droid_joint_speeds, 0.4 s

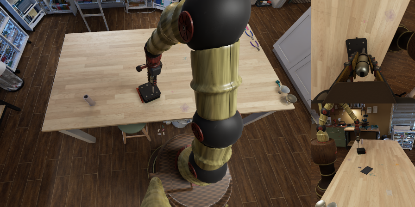R joints -17 23 4 116 2 33 87, 533 159 244, 4 2 -100, -95 -32 -4, 32. Torso joints 278. Base. Camera 39 189 986, 41 -4 -91, -9 -100 0

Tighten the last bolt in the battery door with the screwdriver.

[0.00, 0.05, 0.01, -0.05, -0.01, 0.07, 0.03, 1.00, 0.000, 0.000, 0.000, 0.000]
